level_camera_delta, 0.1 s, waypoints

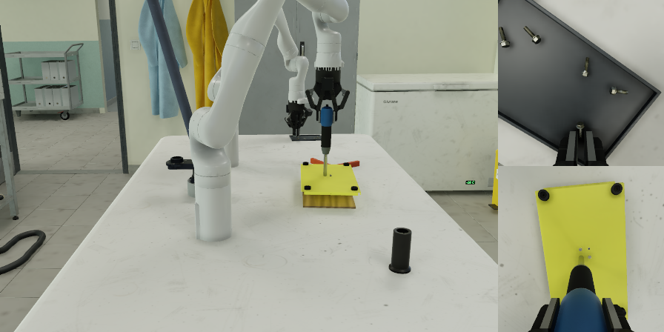R 236 291 1566, 0 100 0, 98 0 -18, 37. L 214 511 2357, 0 100 0, -80 0 -61, 6. Camera 1303, 0 28 96, 100 1 0

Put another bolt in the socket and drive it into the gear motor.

R499505499501500500463 L503502496500500500502
